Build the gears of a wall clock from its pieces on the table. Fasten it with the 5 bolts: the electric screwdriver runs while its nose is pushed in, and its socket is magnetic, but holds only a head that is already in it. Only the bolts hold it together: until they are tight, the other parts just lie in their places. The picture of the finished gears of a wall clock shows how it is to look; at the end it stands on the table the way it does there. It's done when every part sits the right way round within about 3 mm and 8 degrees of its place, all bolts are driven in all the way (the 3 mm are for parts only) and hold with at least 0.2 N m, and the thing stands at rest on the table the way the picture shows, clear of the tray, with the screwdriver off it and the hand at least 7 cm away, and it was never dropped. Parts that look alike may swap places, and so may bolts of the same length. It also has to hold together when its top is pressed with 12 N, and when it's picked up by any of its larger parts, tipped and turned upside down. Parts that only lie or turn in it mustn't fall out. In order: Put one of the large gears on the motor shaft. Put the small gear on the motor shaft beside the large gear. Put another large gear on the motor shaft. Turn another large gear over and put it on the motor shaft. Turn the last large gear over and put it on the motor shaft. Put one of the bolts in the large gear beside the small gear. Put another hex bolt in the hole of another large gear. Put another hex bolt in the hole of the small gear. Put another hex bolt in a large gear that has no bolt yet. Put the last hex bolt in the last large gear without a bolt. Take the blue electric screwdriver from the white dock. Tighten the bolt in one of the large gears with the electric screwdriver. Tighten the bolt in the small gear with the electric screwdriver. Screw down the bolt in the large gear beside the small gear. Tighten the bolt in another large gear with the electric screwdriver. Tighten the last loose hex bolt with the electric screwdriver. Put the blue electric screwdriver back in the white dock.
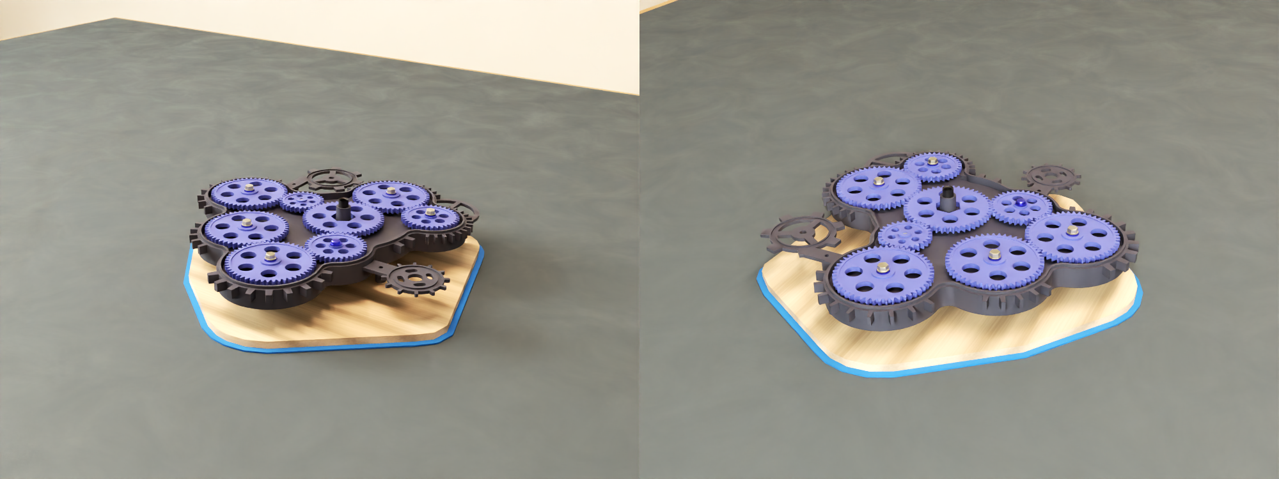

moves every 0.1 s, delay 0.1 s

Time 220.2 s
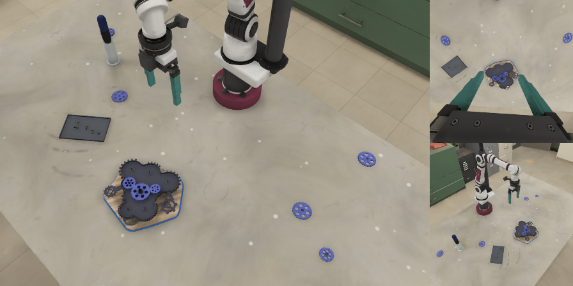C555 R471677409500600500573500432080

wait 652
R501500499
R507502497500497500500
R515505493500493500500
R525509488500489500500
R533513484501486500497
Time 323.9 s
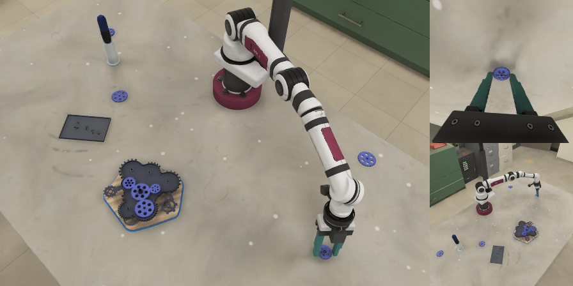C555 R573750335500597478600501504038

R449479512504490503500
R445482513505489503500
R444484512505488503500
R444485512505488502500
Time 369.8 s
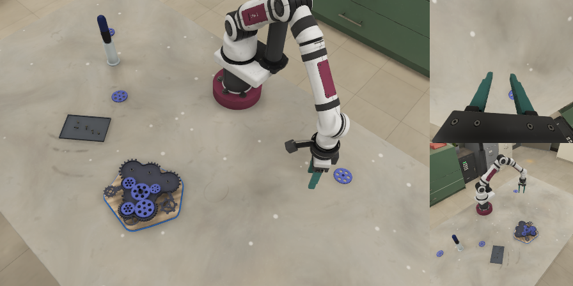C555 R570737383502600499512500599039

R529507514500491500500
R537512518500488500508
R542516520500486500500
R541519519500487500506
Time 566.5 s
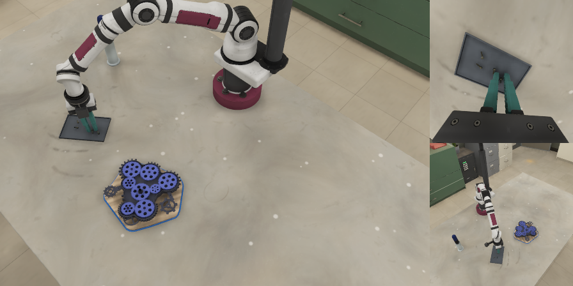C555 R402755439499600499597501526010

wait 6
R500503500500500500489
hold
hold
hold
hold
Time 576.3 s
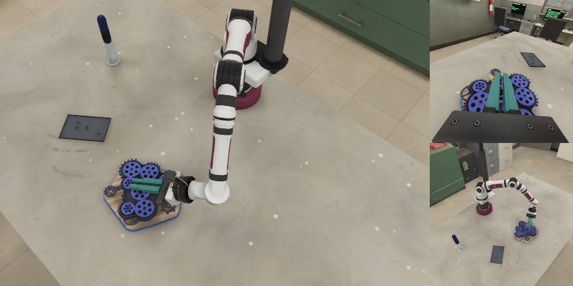C555 R447735376407531522522495597006

R511513480497486508500
R504515491
R500511498499498501500
hold
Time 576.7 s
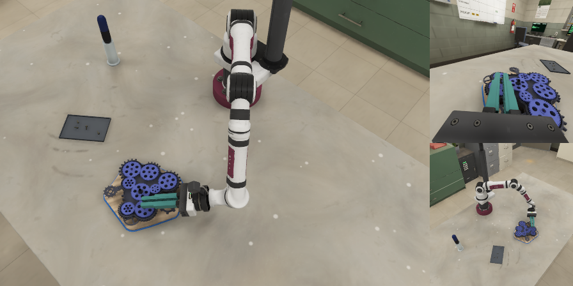C555 R453740366402518501501501600006

hold
hold
hold
R500500500
hold
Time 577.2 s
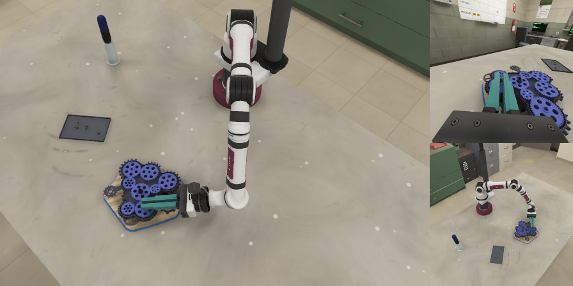C555 R453741366402518500500501600006

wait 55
R500500499
R500501499499500500500
R500502499
hold
R500502500
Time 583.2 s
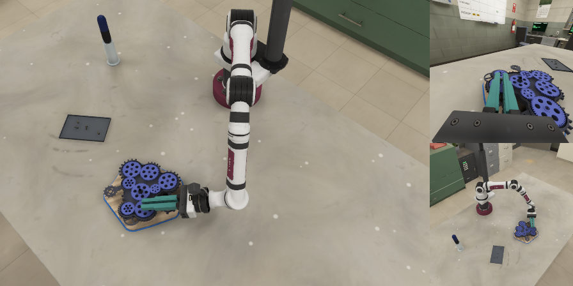C555 R453742366402518500500502600006

R500503500
hold
hold
hold
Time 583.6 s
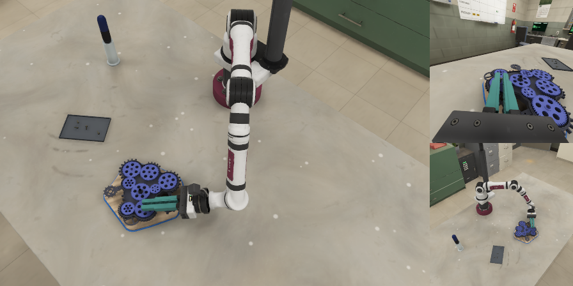C555 R453743366402518500500502600006

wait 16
R500501500
R499502500501500499500
R499503500
R500503500
hold
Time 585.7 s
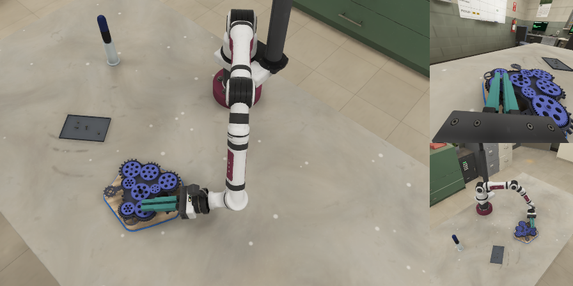C555 R453743366402519500500501600006

R501502500
hold
hold
hold
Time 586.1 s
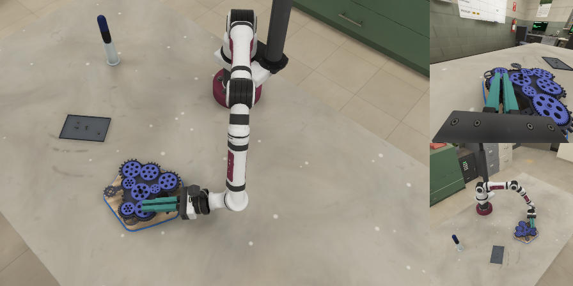C555 R453744366402518500500501600006

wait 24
R500500500
R499499500501500500500
R499499500502500501500
R499499500503500501500
R500501500
R500502500
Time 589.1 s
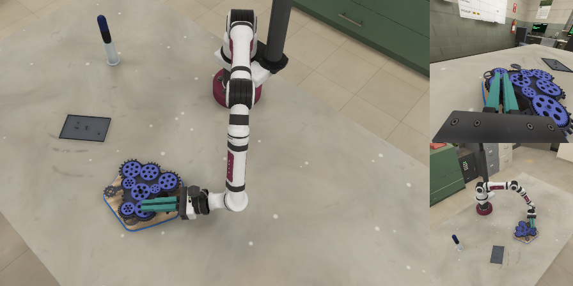C555 R453744366402518501500498600006

hold
hold
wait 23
R500500500500501500514
R500500500500501500506
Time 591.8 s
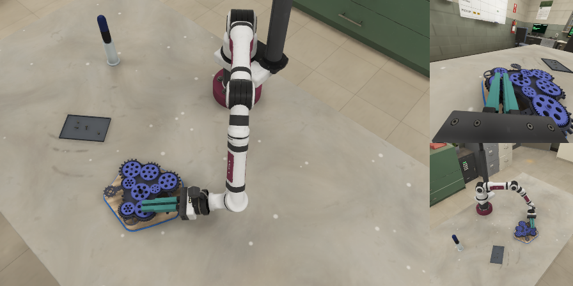C555 R453744366402518501500498600006

R500500500500500500500
hold
hold
hold
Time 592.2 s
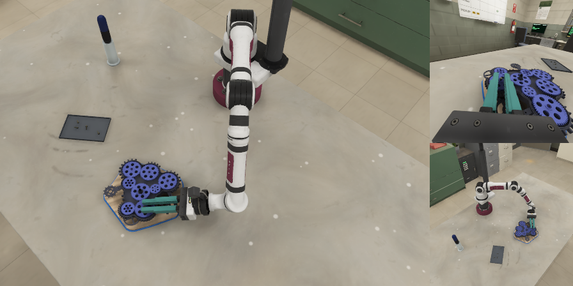C555 R453744366402518501501498600012

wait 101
R500499500
R500492500
R498485502500501500500
R494482508501505497500
R489482517501511494500
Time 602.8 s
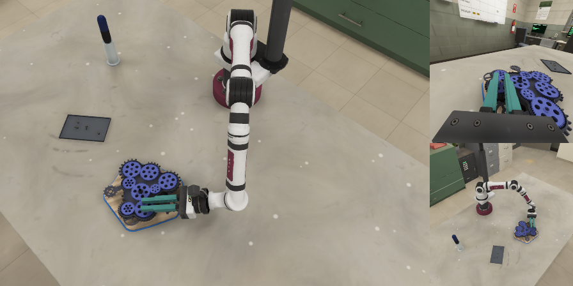C555 R452741366402518501501498600012

R482486529501519489500
R476490540501525485500
R473493545500527482500
R472495546498528480500
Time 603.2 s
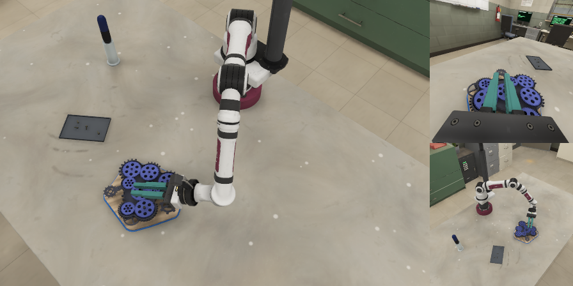C555 R446735377408531524523495597012

R471498546496528479500
R471501545493528480500
R472503544491526481500
R473504544488525482500
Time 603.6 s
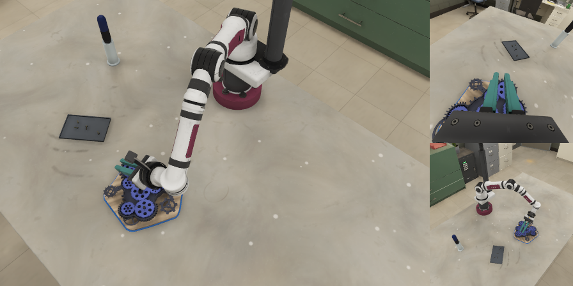C555 R436734393432554550552489584012

R473506542486524483500
R473508540484523485500
R472511539482522487500
R471513538481521489500
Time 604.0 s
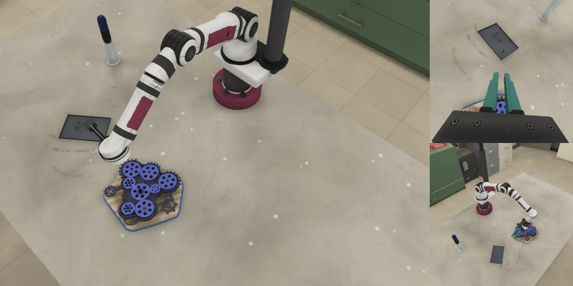C555 R423737412472579555578486561012

R470515537480520492500
R470516536479520495500
R471517534478520497500
R472518531478518499503
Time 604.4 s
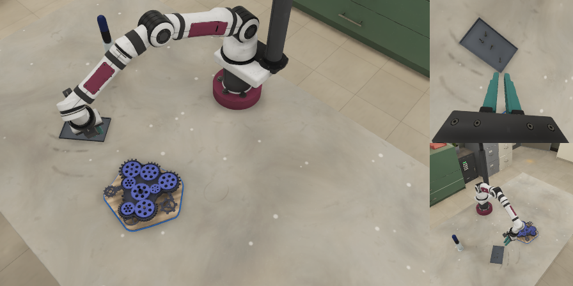C555 R411743428496594534591489539012

R473517529480517501500
R475515525483514503500
R481511519488510503497
R488507513493507503500
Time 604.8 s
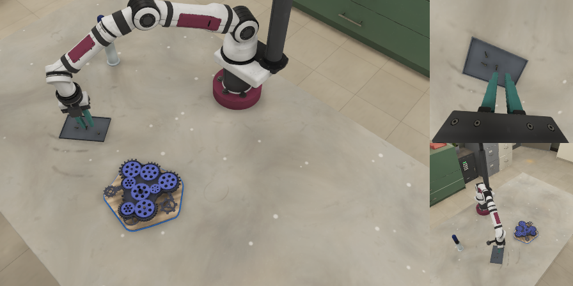C555 R400749439502600506598497517015

R494503507
R498501502499501501500
hold
hold
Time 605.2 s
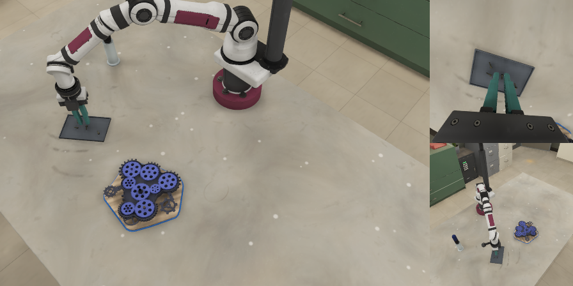C555 R396751443499600499599501511011

hold
hold
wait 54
R500502500
R501506500
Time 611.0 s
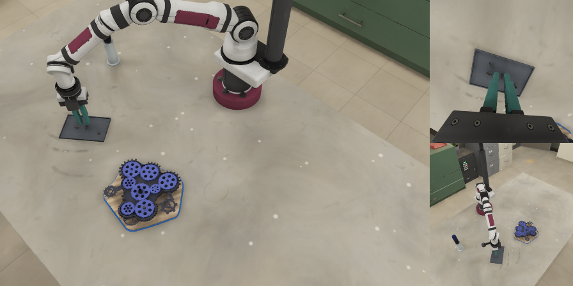C555 R396751443499600499599501511011

R501508500500501500500
R501507501
R500506501
R500506501
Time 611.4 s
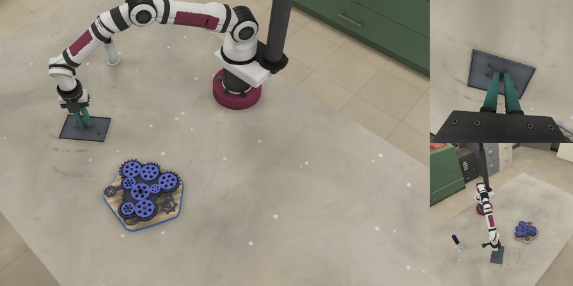C555 R397754443499600499599501510011

R500505500500500500489
hold
hold
hold
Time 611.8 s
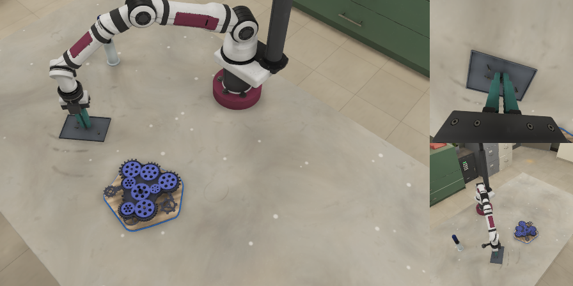C555 R397755443499600499599501510006

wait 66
R500499500
R500493499500501499500
R501485498499503498500
R506481494497509495500
R513481489495517491500
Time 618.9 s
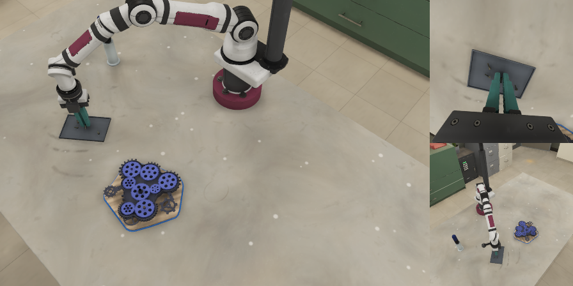C555 R397752443500600499600500509006

R519485484494526486500
R522488480494532481500
R523490478494534479500
R524490477495534477500
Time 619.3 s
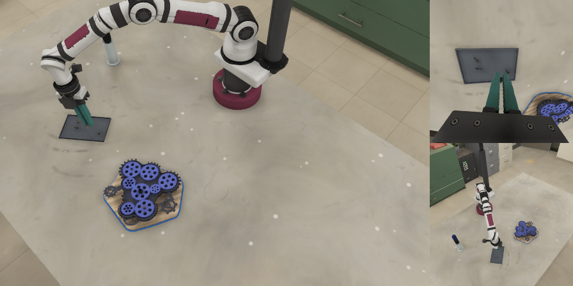C555 R403746437516598489596482476006

R523490477496534476500
R523491476497534475500
R522491476498534475500
R522492476499533474500
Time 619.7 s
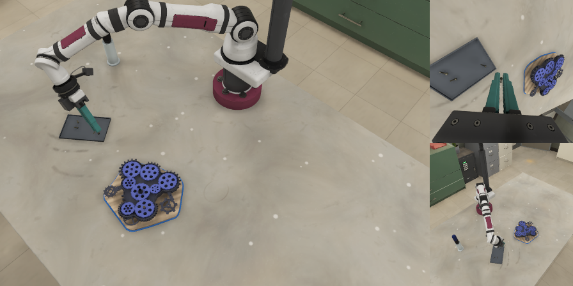C555 R411742429534590474569457442006

R522493477500532473500
R522493478501531471500
R522494478501530470500
R521494478501529470500
